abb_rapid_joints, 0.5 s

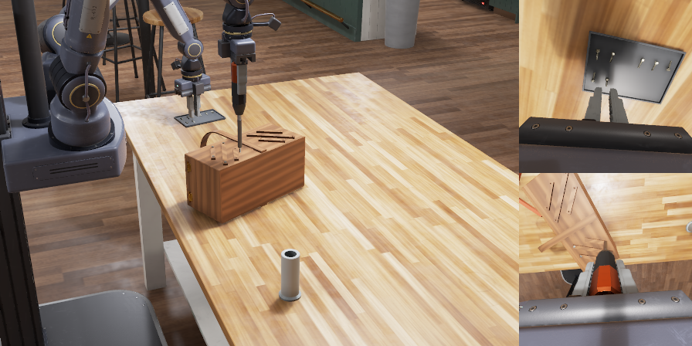R joints -6 12 -11 100 -19 68 3, 421 -294 1102, 0 0 -100, 0 -100 0, 32. L joints 12 53 -14 95 -17 27 -78, 468 338 800, 1 0 -100, 96 29 1, 11. Torso joints 580. Base. Camera -83 -1859 1673, 30 85 -44, 94 -34 -1
T_ROB_R: MoveAbsJ [-6.5,12.1,-11.3,99.9,-19.1,67.8,2.8], vmax, fine, tool0;
T_ROB_R: g_MoveTo 31.6;
T_ROB_L: MoveAbsJ [12.5,53.1,-13.5,94.7,-17.5,27.0,-78.0], vmax, fine, tool0;
T_ROB_L: g_MoveTo 10.8;
Set_torso [580.3];
Set_base [0.0,0.0,0.0];

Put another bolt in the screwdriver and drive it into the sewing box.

T_ROB_R: MoveAbsJ [-6.5,12.0,-11.2,99.8,-19.1,68.0,2.8], vmax, fine, tool0;
T_ROB_R: g_MoveTo 0.7;
T_ROB_L: MoveAbsJ [12.9,53.5,-13.3,94.2,-17.4,27.0,-78.2], vmax, fine, tool0;
Set_base [0.0,-0.1,0.0];
